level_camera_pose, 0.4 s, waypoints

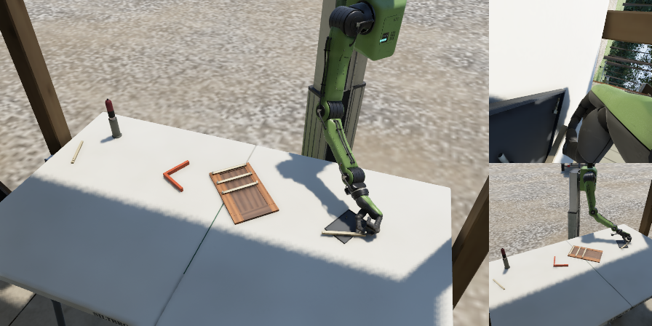R 431 1177 970, -37 48 -79, 93 14 -35, 0, tips 17 39 106, 19 52 108, 6 44 68, -10 41 61. Base. Camera 1197, -1 65 76, 100 1 0
R608794493463548421593514465000t500500500i500500500m500500500r500500500 B500500500

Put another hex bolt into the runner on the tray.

R608794493468540414595507469000t500502500i500498499r500500501
